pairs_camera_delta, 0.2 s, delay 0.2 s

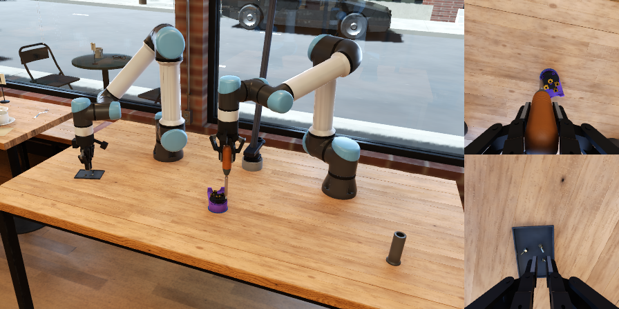R -633 44 1807, -4 90 43, -6 43 -90, 13. L -19 5 1532, -3 90 44, -98 -11 15, 35. Camera 1664, 4 -90 -43

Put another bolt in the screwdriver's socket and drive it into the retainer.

R: position x=+0 y=+0 z=+0 | L: position x=-1 y=+5 z=+2 rotation rx=-0.1 ry=-0.4 rz=+0.8 grip=-10
